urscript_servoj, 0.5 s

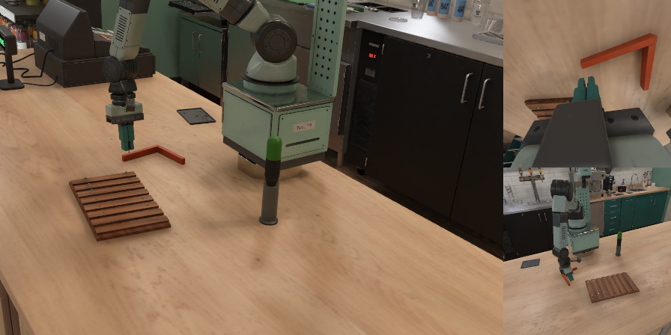R joints 26 51 -7 116 36 22 25, 357 -216 57, 1 15 -99, -100 1 0, 6. Camera 1018 1282 736, -54 -73 -41, -82 57 6
servoj([0.4597, 0.8845, -0.1152, 2.0238, 0.6358, 0.3819, 0.4376])
rq_move(239)

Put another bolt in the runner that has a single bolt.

servoj([0.4335, 0.9248, 0.0699, 1.9964, 0.7993, 0.4592, 0.5362])
rq_move(255)
